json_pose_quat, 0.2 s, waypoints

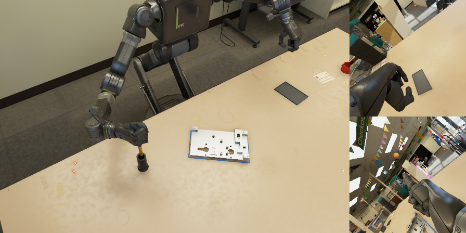R 500 -449 267, 13 99 9, 98 -14 15, 0, tips 67 94 79, 22 33 68, 5 28 63, -11 25 60, -27 39 74. L 440 327 237, 1 -1 -100, -99 -17 0, 5, tips 18 -32 106, 18 -62 108, 7 -43 74, -9 -40 66, -21 -39 59. Base. Camera 1072 -720 1057, -54 35 -77, 54 84 0
{"right": {"position": [0.500, -0.449, 0.267], "rotation": [0.444, -0.474, -0.482, -0.588], "gripper": 0.000, "thumb": [0.067, 0.094, 0.079], "index": [0.022, 0.033, 0.068], "middle": [0.005, 0.028, 0.063], "ring": [-0.011, 0.025, 0.060], "little": [-0.027, 0.039, 0.074]}, "left": {"position": [0.440, 0.327, 0.237], "rotation": [0.000, 0.763, -0.646, 0.004], "gripper": 0.005, "thumb": [0.018, -0.032, 0.106], "index": [0.018, -0.062, 0.108], "middle": [0.007, -0.043, 0.074], "ring": [-0.009, -0.040, 0.066], "little": [-0.021, -0.039, 0.059]}, "base": [0.000, 0.000, 0.000]}

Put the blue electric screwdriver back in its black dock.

{"right": {"position": [0.500, -0.449, 0.265], "rotation": [0.443, -0.475, -0.484, -0.587], "thumb": [0.064, 0.096, 0.080], "index": [0.022, 0.034, 0.063], "middle": [0.005, 0.032, 0.058], "ring": [-0.012, 0.028, 0.054], "little": [-0.028, 0.039, 0.071]}, "left": {"middle": [0.007, -0.043, 0.073], "ring": [-0.010, -0.040, 0.066]}}
